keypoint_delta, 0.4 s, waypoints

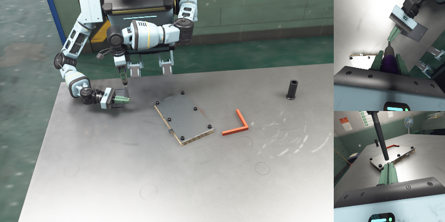R -292 1183 1265, 98 8 -16, -16 0 -99, 2. L -283 1011 1263, 0 100 0, -19 0 98, 34. Base. Camera 1287, -5 71 70, 100 8 0

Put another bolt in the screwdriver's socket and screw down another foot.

R500500500501500505500500496 L501510500505501467493501534 B500500500
